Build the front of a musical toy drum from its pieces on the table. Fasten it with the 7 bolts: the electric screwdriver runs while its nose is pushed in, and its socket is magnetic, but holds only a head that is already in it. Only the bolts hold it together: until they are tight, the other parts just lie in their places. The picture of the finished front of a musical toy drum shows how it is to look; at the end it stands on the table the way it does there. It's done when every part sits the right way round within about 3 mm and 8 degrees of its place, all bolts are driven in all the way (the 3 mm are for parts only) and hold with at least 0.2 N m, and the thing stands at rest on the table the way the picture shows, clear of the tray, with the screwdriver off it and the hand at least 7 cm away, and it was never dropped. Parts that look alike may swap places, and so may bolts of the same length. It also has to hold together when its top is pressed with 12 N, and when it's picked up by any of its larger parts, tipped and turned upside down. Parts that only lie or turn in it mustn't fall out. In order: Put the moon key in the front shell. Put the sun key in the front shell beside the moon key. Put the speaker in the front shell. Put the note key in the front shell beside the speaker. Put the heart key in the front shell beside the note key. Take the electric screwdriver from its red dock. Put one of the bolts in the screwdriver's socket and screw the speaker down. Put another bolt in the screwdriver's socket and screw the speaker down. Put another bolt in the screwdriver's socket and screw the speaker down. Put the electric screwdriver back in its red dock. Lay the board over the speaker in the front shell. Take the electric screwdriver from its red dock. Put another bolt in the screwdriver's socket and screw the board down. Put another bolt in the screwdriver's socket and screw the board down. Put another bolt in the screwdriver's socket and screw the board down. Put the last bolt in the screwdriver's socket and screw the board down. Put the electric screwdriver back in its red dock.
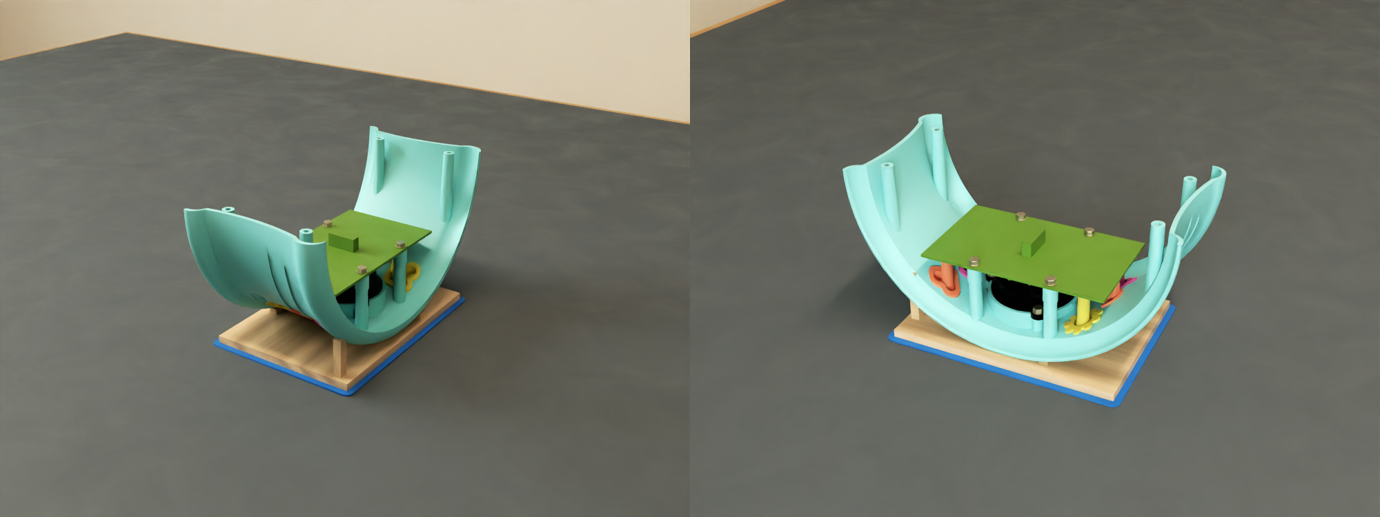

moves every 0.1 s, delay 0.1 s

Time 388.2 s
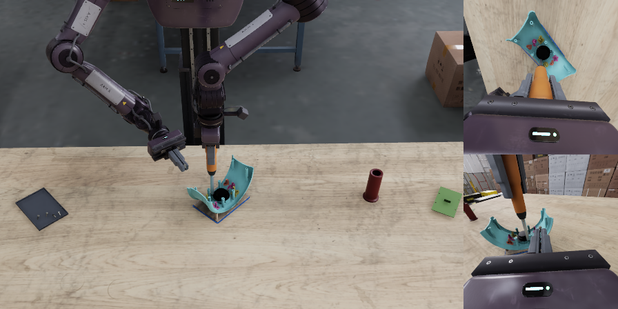C542 R465772535557518420419501442002e378703586 L485755529499600500502500400035e543643549

hold
hold
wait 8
L502502501
L501492501500496499500
L501481502500493499500e502489502
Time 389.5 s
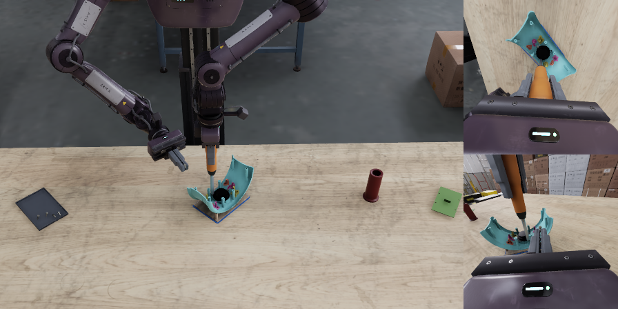C542 R465772535557518420419501442002e378703586 L484754529499600500503500400035e543643549

L502484502500495500500
L501491501
hold
hold
hold
hold
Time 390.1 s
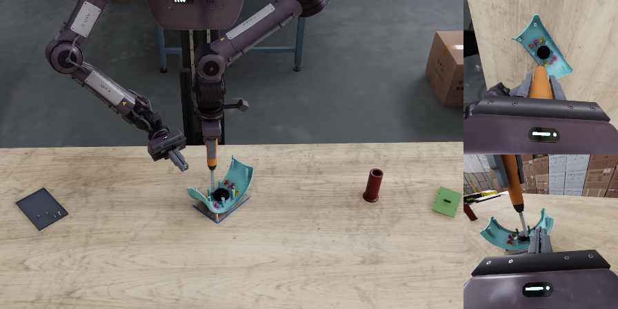C542 R465772535557518420419501442002e377704586 L485750529499600500507500400035e544640550

hold
hold
hold
hold
R500499501
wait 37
L500495502
L500490502500501500500
L498480503500504500500
L495469504500505500500
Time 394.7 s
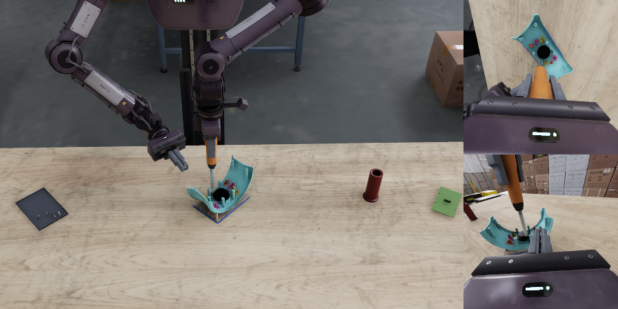C542 R465772535557518420419501442002e377704586 L485748529500600500506500400035e545638550

L485464506500504500500
L473465508
L465467510500501500500e475484500
L464466511
L469473511
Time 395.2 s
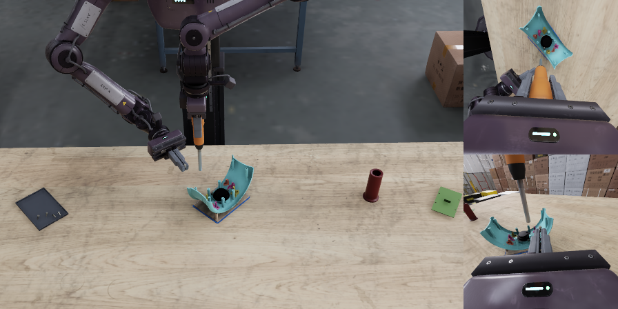C542 R465772535557518420419501442002e377704586 L474731532499600500501500400035e539630551

L475485509
L485496506
L495504503
L500506501
hold
